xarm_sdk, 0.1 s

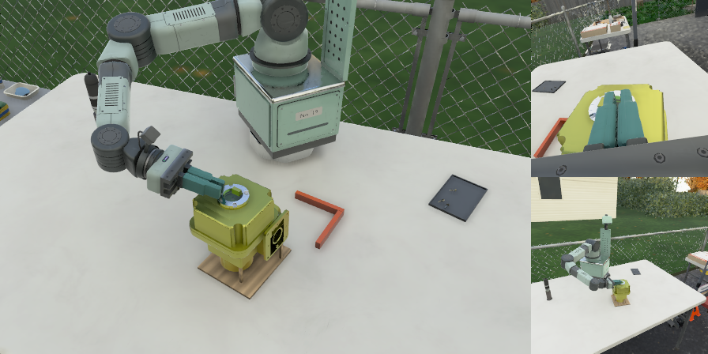R 324 355 225, -70 69 -18, 70 71 0, 6. Camera 514 995 810, -32 -69 -65, -91 42 0
arm.set_servo_cartesian([324.0, 355.4, 225.5, -179.1, -79.6, 134.6])
arm.set_gripper_position(56)

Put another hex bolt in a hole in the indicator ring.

arm.set_servo_cartesian([324.5, 354.0, 225.2, -178.7, -81.2, 134.3])
arm.set_gripper_position(3)
